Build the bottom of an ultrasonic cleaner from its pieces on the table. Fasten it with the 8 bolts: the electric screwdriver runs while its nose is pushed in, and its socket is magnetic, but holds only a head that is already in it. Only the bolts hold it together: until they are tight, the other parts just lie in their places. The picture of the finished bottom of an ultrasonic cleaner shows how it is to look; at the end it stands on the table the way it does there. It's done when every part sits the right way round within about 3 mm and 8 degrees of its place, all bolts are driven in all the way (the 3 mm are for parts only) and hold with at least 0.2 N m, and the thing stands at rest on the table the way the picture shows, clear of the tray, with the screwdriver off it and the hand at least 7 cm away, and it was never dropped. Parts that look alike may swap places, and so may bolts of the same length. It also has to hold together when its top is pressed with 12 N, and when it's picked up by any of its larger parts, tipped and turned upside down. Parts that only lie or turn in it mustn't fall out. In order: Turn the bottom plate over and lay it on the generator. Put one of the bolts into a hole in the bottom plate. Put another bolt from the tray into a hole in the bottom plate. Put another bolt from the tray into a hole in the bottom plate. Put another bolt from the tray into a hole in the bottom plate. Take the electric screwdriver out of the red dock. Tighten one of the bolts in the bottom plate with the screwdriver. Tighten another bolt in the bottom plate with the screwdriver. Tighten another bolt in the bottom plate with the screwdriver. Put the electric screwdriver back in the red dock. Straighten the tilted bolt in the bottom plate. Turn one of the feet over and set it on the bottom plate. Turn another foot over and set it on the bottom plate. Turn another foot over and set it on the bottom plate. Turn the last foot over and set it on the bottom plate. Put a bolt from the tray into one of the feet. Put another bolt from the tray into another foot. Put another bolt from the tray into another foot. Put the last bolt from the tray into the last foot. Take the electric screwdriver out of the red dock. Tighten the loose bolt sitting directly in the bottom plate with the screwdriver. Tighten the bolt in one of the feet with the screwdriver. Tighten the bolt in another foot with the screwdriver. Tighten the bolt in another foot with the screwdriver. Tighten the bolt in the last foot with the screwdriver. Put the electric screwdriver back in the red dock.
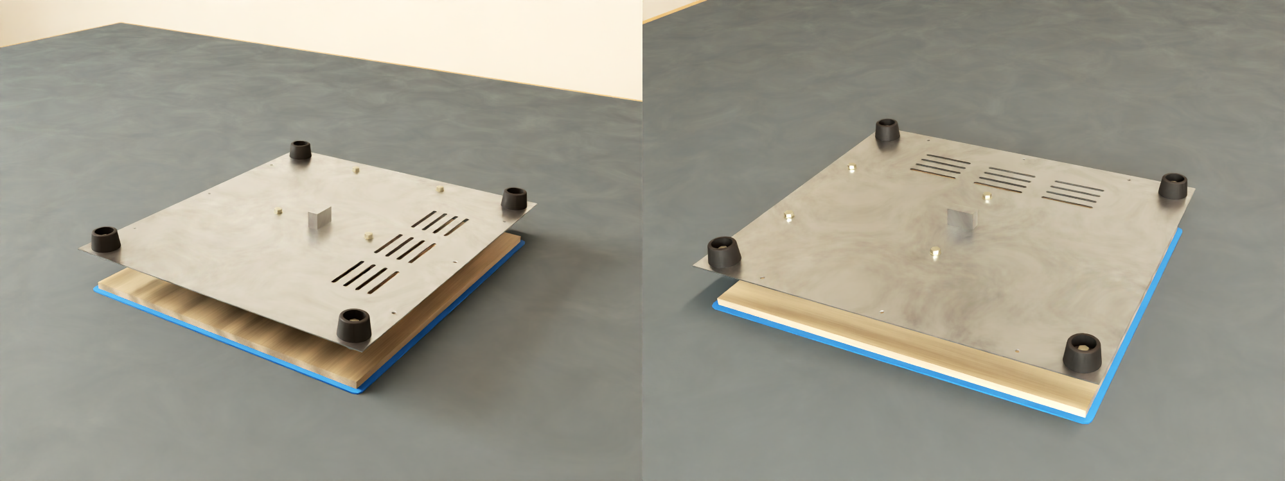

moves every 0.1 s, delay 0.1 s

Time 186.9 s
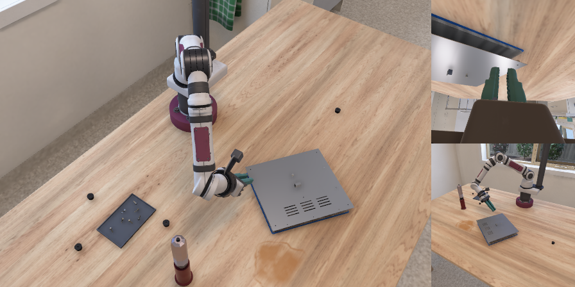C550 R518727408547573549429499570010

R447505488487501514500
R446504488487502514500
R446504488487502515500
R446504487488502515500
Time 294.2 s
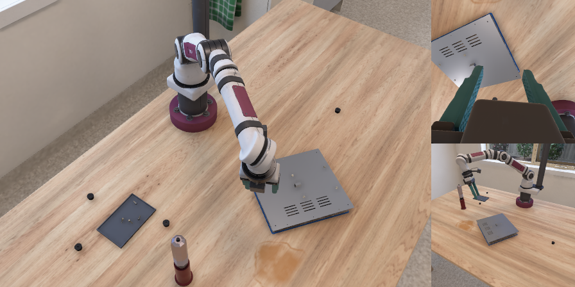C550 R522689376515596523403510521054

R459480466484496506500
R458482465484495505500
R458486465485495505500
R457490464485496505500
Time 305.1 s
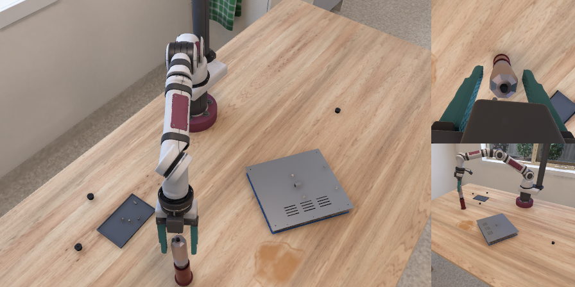C550 R478699341502597476400502502054

R500526499
R500522500
R501514501
hold
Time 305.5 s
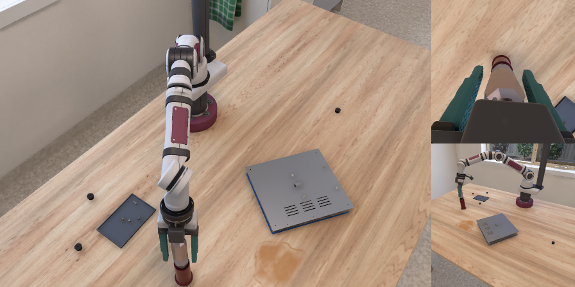C550 R478709341502597476400502502054

hold
R500499500500500500460
R500500500500500500460
R500500500500500500460
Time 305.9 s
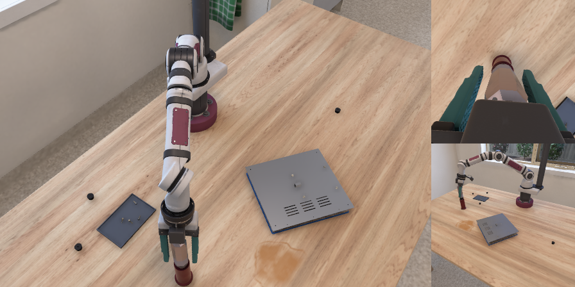C550 R478709341502597476400502502047

R500500500500500500460
hold
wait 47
R500497500
R500489500
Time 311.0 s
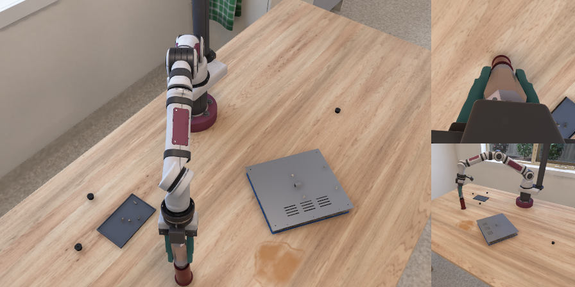C550 R478709341501597476400502502033

R500479499
R500468500
R500462500
R500459499
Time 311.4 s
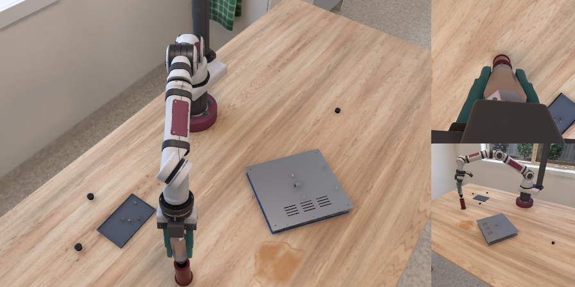C550 R478698341502597476400502502033

R499460498
R499461499
R504463501501499500500
R515471506502497500500
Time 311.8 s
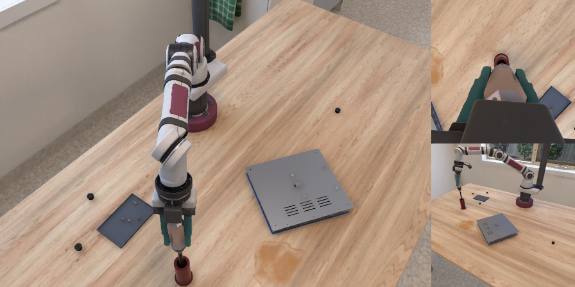C550 R478684341502597477400502502033

R527483513502495501500
R537494520503493501500
R542503526504492501500
R544506529503492501500
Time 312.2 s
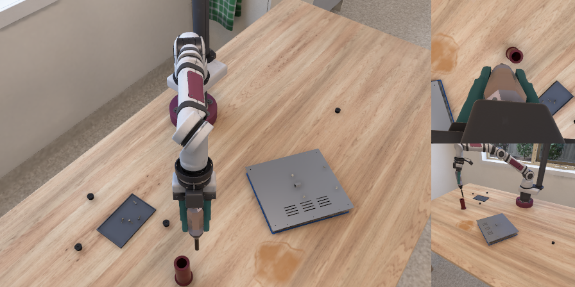C550 R490678347503598480400502494033

R544507530502491500500
R543507530502491500500
R542507530502492500500
R542507529501492499500
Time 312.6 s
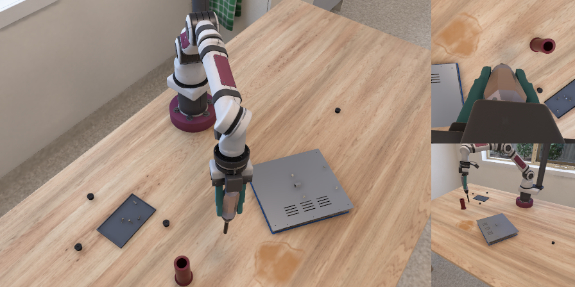C550 R508682358504598483402501482033

R543509529501492499500
R543509529500491499500
R543509529500491499500
R542507529500492499500
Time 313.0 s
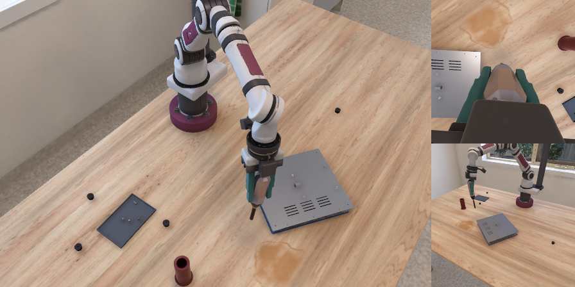C550 R528686371506598483405501469033

R542507529499492499500
R541507528499491499500
R540509528499491499500
R541508529499492498500
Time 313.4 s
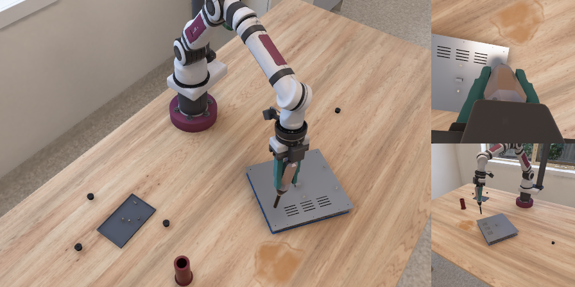C550 R543689381509598482409501460032

R541506529498492498500
R538504528498492498500
R532504524499493498500
R523505517500495498500
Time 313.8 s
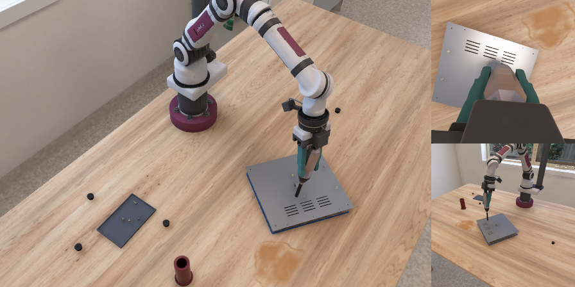C550 R560693393513597480414501449033

R515505510500497499500
R507502505
hold
hold
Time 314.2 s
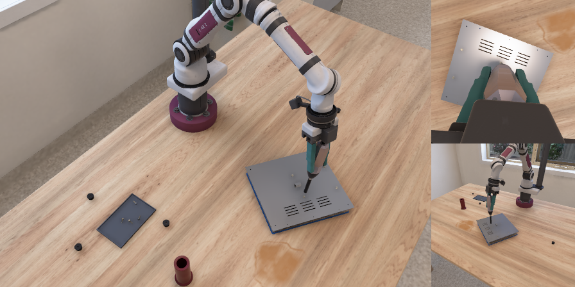C550 R564694396514597481416502446033

hold
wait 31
R500502500
R501505500
R502507500
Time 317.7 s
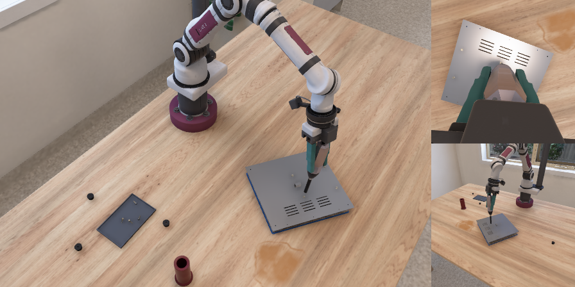C550 R564695396514597481416502447033

R501507500
R500506500
R500505500
R500505500
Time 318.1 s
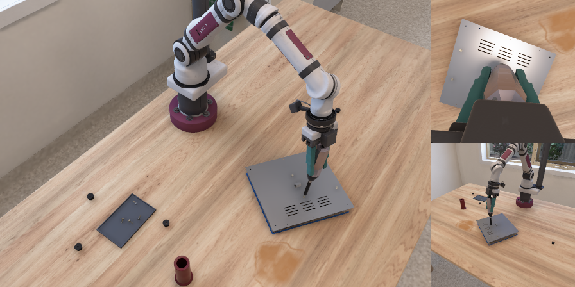C550 R565698396514597481416502447033

R500504500
R500502500
hold
hold
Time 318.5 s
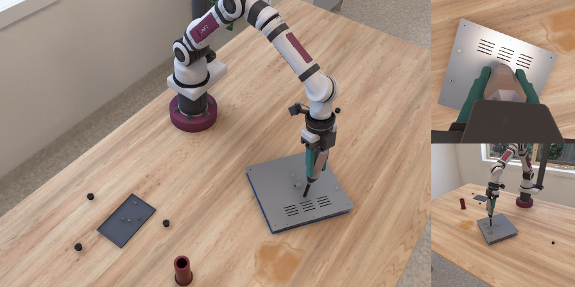C550 R565700396514597481416502447033

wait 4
R500500500
R500501500
hold
R499500501
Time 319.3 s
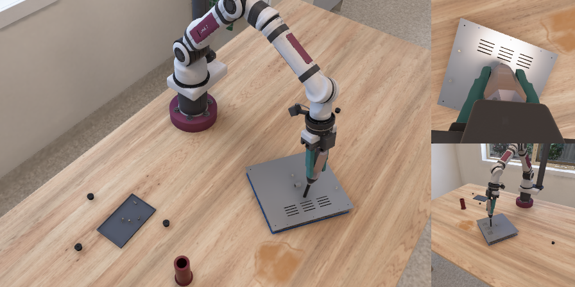C550 R565700396514597481416502447033

R499500501
R500500500
hold
R500500500
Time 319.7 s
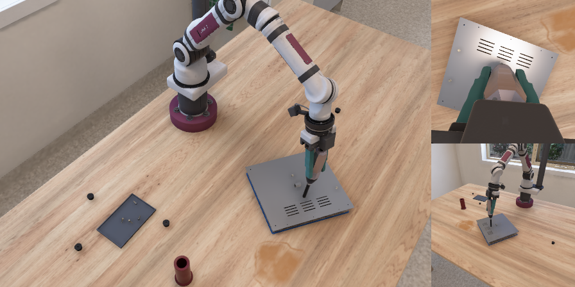C550 R565701396514597481416502447033

hold
R500500500
hold
hold
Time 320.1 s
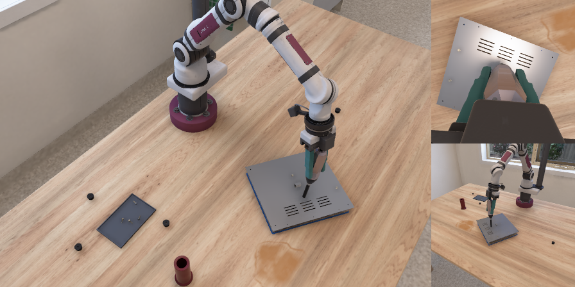C550 R565701396514597481416502447033

hold
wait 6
R500500501
hold
R499500501
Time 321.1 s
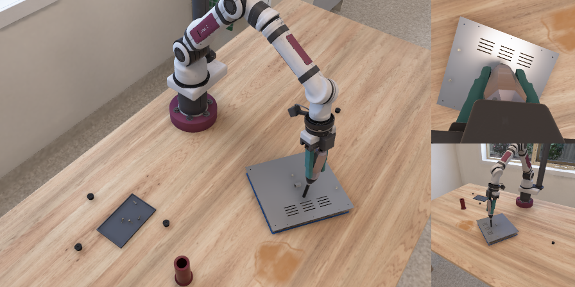C550 R565701396514597481415502447033

R499499501
R499499502
hold
R499500501
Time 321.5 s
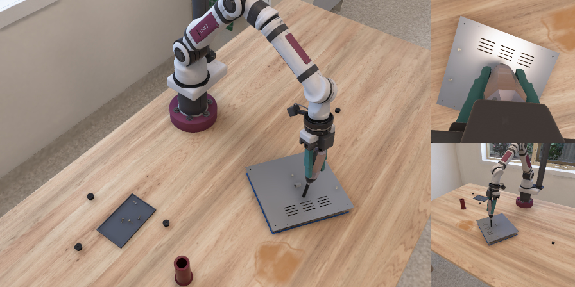C550 R564701397515597480416502447033

R498500500
R499500499
R500500498
hold
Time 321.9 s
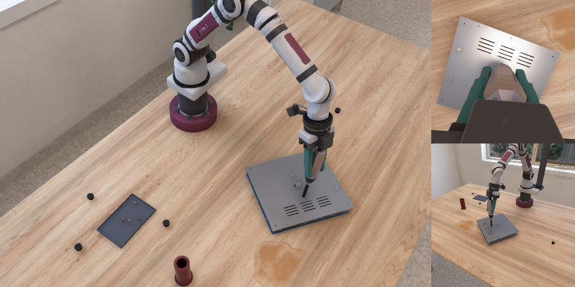C550 R564701397515597481416502447033

R501499499
R502499500
R502500501
R501500502
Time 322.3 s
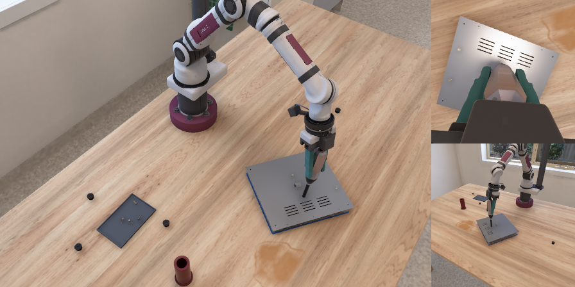C550 R565701396514597481415502447033

R500500502
R499500501
R499500500
hold
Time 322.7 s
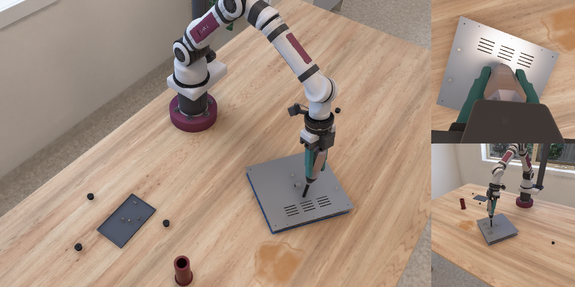C550 R564701397514597480416502446033

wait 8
R500502500
R500503500
R500504500
hold
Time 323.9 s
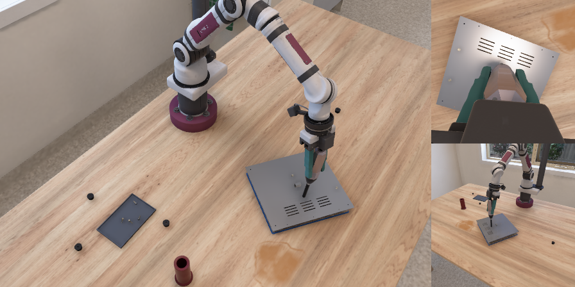C550 R564702397514597480416502447033

hold
R499503500
hold
R500503500
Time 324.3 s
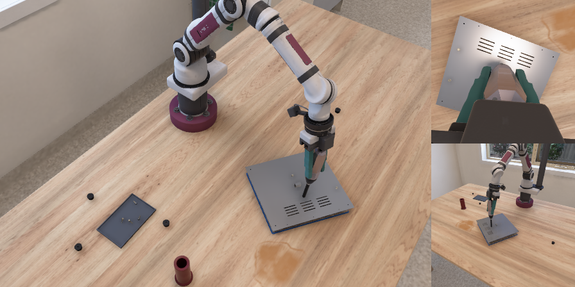C550 R564702397514597480416502447033

R500503500500500500500
hold
R500503500
hold
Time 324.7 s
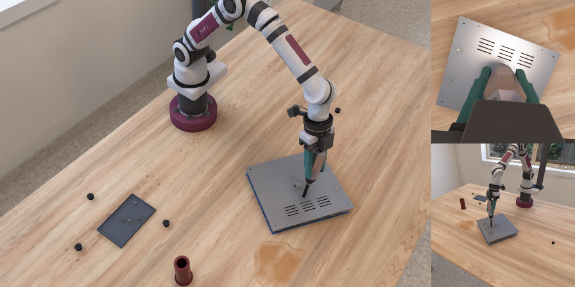C550 R564702397515597480415502447033

R500504500
hold
R500503500
hold
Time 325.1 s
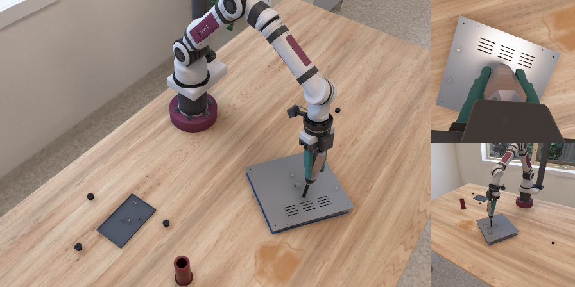C550 R564703397515597480416502447033

hold
hold
hold
hold
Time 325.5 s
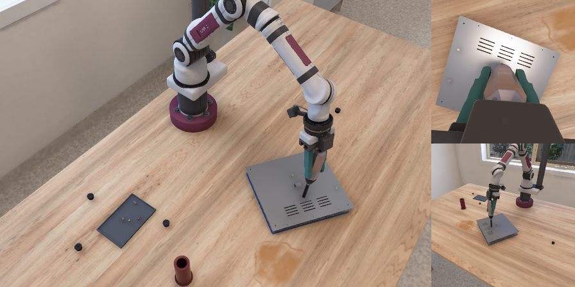C550 R564703397515597480415502447033

hold
hold
hold
hold
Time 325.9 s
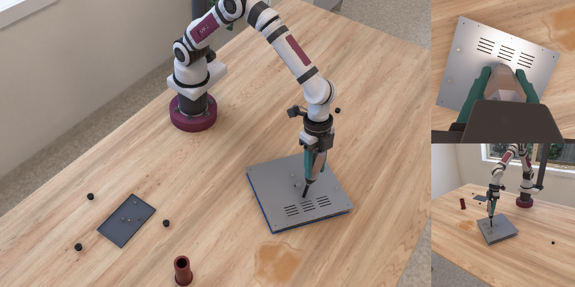C550 R564703397515597480416502447033

hold
hold
R500503500
hold
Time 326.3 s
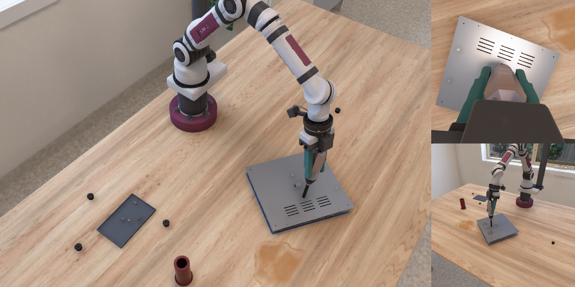C550 R564703397515597480415502447033

hold
hold
hold
hold
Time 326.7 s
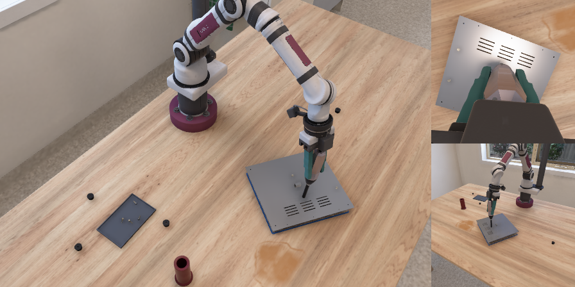C550 R564703397515597480416502447033

R500503500
hold
hold
hold
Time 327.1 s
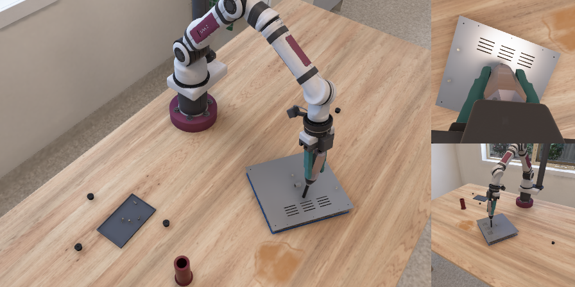C550 R564703397515597480416502447033

R500503500
hold
hold
R500503500
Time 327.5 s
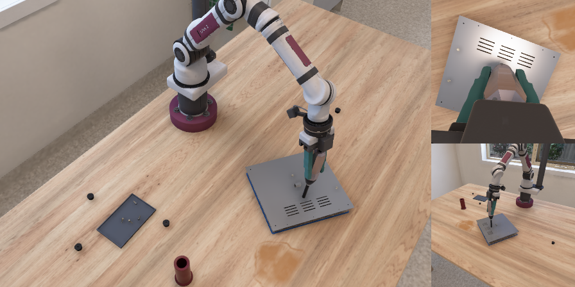C550 R564703397515597480416502447033

hold
hold
R500503500
hold
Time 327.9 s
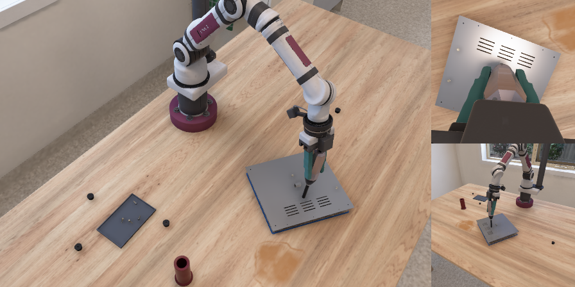C550 R564703397515597480416502447033

hold
R500503500
hold
hold
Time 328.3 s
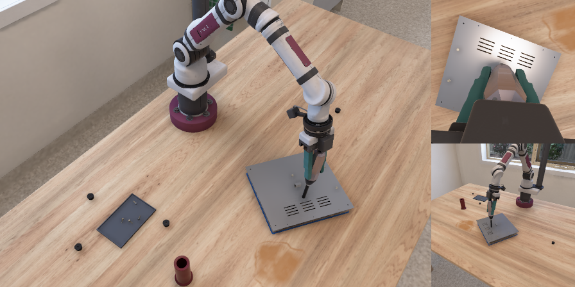C550 R564703397515597480416502447033

R500503500
hold
hold
hold
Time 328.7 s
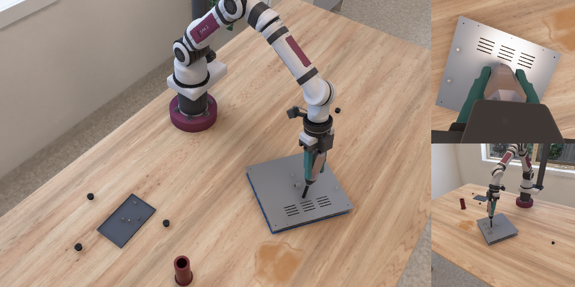C550 R564703397515597480416502446033

hold
hold
hold
hold
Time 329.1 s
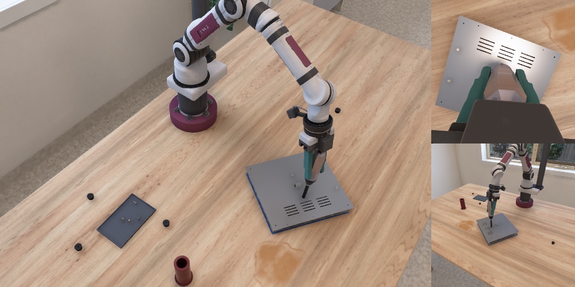C550 R564703397515597480416502446033

hold
hold
hold
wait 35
R500495500
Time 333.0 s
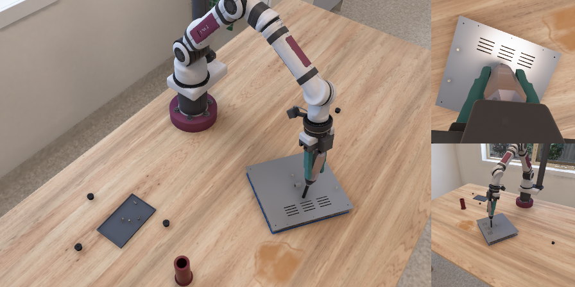C550 R564703397515597480416502447033

R502487501
R512483504
R525481507
R536484511
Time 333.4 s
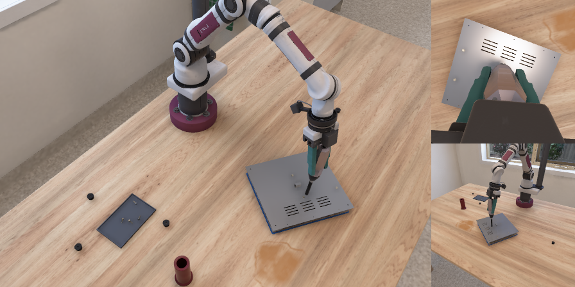C550 R567698398514597481415502447033

R542488513
R541491512
R536493510
R527496507
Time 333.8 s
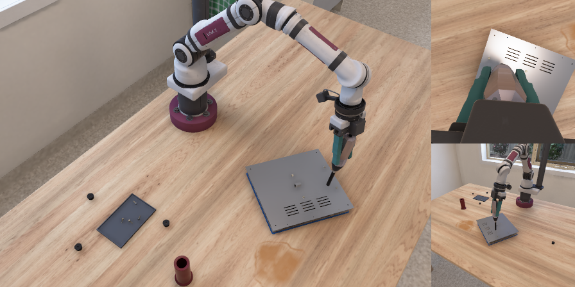C550 R584694403514597481415501447033

R518499505
R509501502
R503500500
hold
